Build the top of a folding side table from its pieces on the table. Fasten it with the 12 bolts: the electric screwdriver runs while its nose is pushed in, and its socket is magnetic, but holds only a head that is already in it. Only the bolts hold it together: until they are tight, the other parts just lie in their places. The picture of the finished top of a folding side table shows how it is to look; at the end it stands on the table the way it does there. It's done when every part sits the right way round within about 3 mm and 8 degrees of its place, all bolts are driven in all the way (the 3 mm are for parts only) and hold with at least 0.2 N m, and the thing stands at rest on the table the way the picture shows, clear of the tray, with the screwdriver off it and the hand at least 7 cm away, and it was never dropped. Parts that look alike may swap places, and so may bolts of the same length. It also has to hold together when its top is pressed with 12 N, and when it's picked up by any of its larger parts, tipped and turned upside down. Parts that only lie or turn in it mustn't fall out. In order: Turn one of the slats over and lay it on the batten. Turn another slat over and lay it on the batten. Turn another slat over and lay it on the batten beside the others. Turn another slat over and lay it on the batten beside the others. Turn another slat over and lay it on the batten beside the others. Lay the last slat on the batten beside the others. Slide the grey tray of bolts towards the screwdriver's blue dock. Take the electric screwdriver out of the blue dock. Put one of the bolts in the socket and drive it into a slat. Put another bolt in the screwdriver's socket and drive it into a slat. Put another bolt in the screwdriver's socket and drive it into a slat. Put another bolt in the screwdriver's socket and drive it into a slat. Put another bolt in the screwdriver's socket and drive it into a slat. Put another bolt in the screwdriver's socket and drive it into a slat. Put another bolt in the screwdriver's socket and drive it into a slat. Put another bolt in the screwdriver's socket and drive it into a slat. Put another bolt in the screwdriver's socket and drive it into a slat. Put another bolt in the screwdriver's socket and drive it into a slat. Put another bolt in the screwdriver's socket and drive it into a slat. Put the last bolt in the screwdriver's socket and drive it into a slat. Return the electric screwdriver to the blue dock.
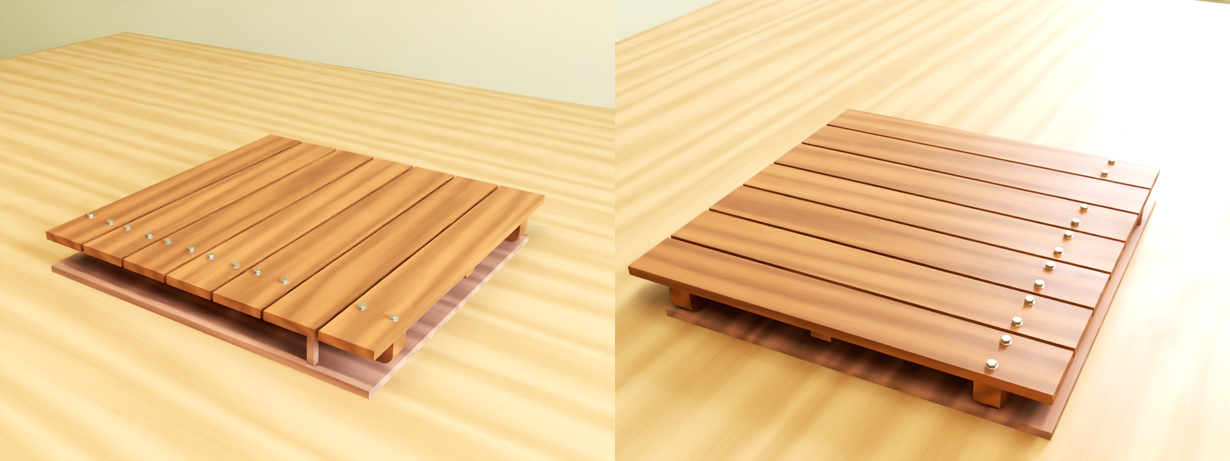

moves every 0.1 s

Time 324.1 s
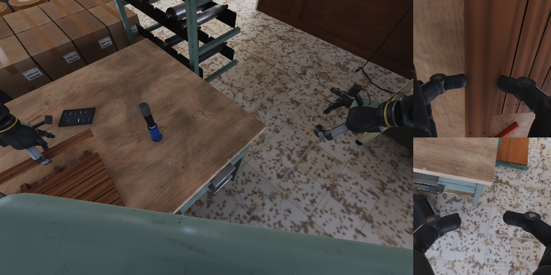C559 R589618338456576548557483580047t500466629i523602629m500532631r477602629e649555235 L363651325509599489558486420034t500527630i523411640m500475630r477416643e360554268

B486510508
hold
hold
hold
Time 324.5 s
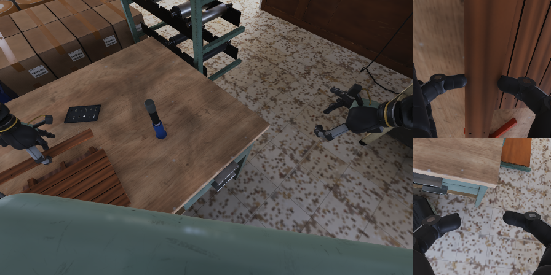C559 R588618338455576547557483580047t500466629i523602629m500532631r477602629e646555233 L362650325508599489558486420034t500527630i523411640m500475630r477416643e357554264

hold
hold
hold
hold
